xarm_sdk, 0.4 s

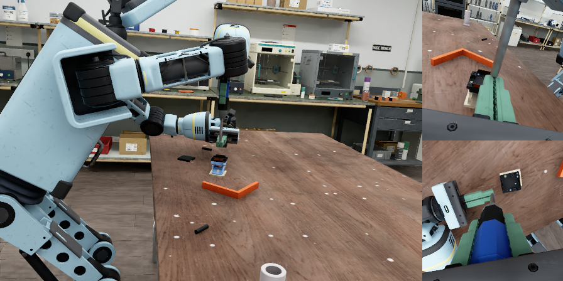R 509 33 252, 0 0 -100, -50 -87 0, 33. L 512 40 92, -49 -86 -13, -87 50 0, 2. Base. Camera 6 -1199 422, 35 91 -23, 94 -34 7
right.set_servo_cartesian([508.8, 33.2, 252.1, 179.7, 0.1, -29.9])
right.set_gripper_position(251)
left.set_servo_cartesian([512.3, 39.6, 91.7, 178.5, -82.7, -118.4])
left.set_gripper_position(14)
base.move(0.0, 0.0, 0.0)

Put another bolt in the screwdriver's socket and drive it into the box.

right.set_servo_cartesian([507.2, 32.3, 248.4, 179.8, 0.1, -29.9])
right.set_gripper_position(10)
left.set_servo_cartesian([512.6, 39.7, 92.1, 178.6, -82.7, -118.4])
left.set_gripper_position(0)
